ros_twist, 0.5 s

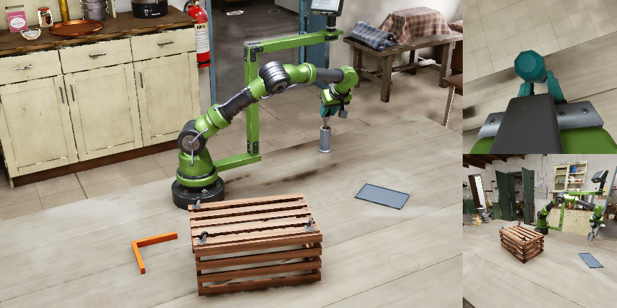R -69 532 158, -60 9 -79, 15 99 0, 29. Camera 1514 -548 981, -81 36 -46, 42 90 -4

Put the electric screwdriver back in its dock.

twist: {linear: {x: -0.002, y: -0.002, z: -0.011}, angular: {x: 0.00, y: 0.00, z: 0.00}}
gripper: {position: 0.000}
